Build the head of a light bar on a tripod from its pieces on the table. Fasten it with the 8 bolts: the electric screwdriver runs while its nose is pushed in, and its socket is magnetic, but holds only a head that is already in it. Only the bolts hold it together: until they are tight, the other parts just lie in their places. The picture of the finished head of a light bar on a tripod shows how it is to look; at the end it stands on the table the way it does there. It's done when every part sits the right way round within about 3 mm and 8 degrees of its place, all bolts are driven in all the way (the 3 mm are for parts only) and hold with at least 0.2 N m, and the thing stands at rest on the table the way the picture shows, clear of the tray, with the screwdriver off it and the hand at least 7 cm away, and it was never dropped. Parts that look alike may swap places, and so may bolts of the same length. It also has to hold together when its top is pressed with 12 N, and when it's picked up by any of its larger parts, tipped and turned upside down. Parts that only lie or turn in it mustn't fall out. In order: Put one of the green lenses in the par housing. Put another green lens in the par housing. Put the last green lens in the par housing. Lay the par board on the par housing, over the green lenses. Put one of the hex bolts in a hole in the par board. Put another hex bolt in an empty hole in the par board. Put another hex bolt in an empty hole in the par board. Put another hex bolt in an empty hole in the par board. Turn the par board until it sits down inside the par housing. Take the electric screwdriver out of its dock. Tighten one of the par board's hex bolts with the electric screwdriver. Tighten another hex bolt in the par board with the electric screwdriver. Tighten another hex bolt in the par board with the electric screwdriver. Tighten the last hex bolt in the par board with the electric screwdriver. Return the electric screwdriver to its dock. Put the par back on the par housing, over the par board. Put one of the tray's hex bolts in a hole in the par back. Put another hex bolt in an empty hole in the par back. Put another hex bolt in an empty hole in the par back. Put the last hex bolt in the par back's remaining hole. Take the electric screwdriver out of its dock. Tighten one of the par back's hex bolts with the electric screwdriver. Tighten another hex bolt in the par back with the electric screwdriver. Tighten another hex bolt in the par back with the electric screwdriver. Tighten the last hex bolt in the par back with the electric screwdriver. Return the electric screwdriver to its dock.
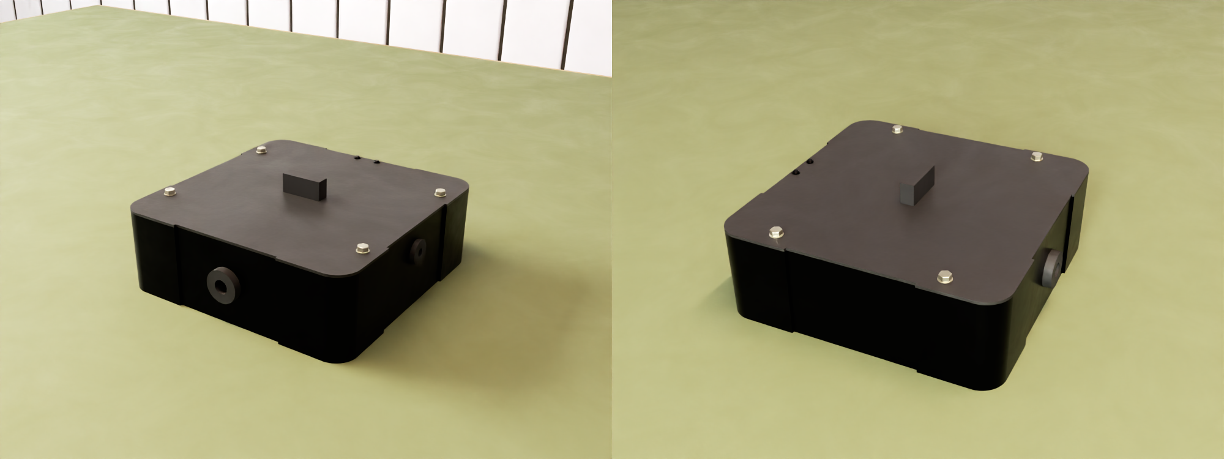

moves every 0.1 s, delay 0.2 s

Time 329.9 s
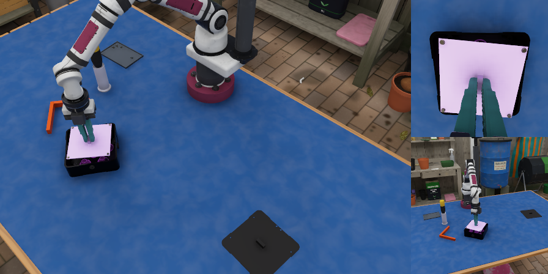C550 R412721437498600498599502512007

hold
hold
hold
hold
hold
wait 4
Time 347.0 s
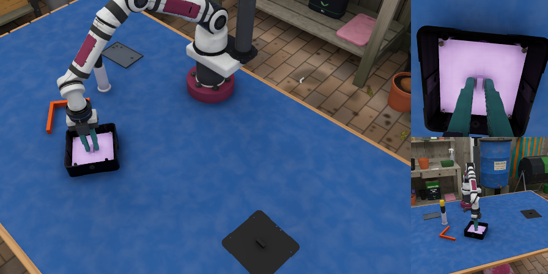C550 R412732437499600497598502518016

hold
hold
hold
hold
hold
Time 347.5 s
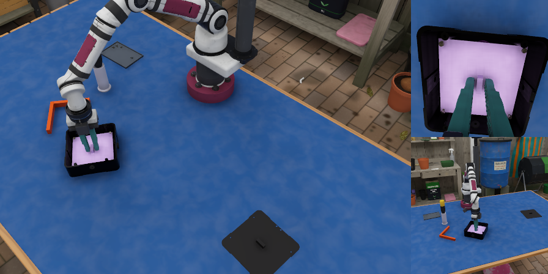C550 R412732437499600497598502518016

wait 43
R500495500
R500488500500500500505
R500478502500501500500
R498470505500502500508
R495468516500507500500
R490472528500512500508
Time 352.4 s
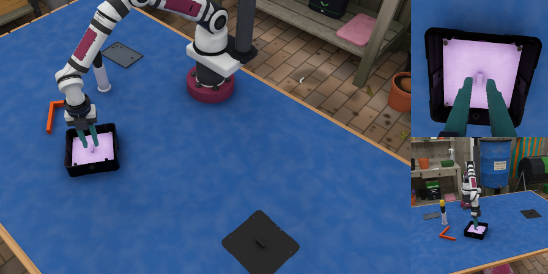C550 R412727437499600497598502518021

R488476537500517499500
R488478540501518499507
R489478541501519500500
R491477542501519500507
R493476542501519499500
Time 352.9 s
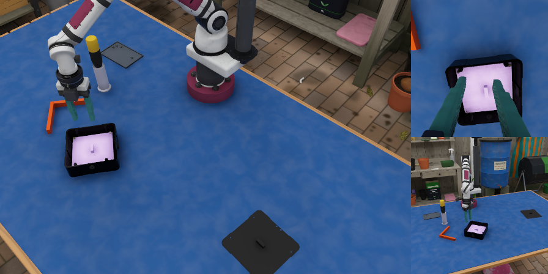C550 R407712453498600497600502493040

R494476542501519499505
R495476542501519500500
R496475542501519500503
R498474542501519500500
R500472541500519499500
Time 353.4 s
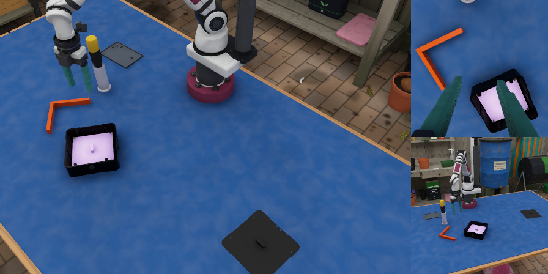C550 R404699475497600497592502461055

R502470540500519499500
R502470539501519499503
R503473539501519500500
R505477539501519500500
R507484538501518499500
